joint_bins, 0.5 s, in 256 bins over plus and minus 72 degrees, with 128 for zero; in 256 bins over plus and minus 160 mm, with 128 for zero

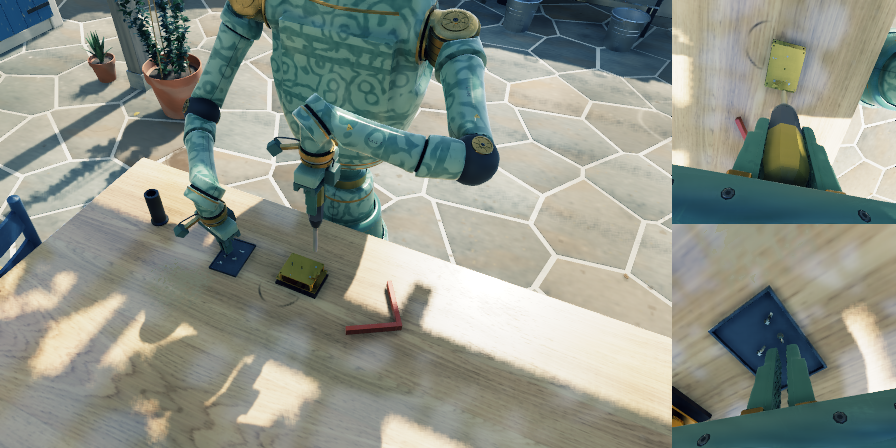R joints 32 21 -46 84 78 -115 -85, 416 -159 36, -11 4 -99, -31 -95 0, 8. L joints 77 29 -77 113 121 -124 34, 397 88 279, 0 -1 -100, -100 0 0, 31. Torso joints 400. Base. Camera 1056 404 983, -64 -26 -72, -41 91 3

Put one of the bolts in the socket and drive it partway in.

127 127 127 122 123 135 122 21 128 128 128 128 128 128 128 0 128 128 128 128
